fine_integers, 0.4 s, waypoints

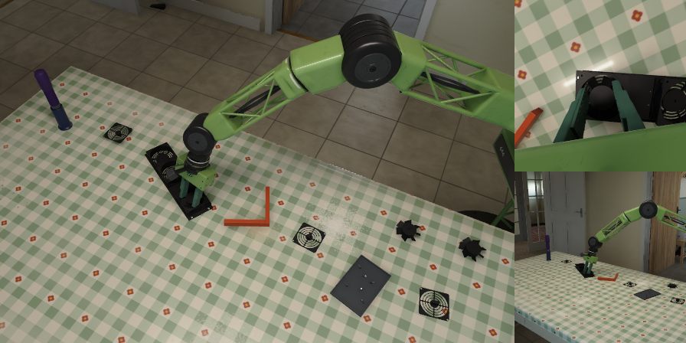R 1133 145 25, 23 25 -94, 82 -57 5, 39. Base. Camera 885 868 1084, 4 -62 -78, -100 -6 0
113260,14465,2465,-26354,-13932,-4959,3934,0,0,0

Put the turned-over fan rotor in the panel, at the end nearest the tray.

113364,14479,2065,-26263,-13825,-4855,2963,-6,3,-3
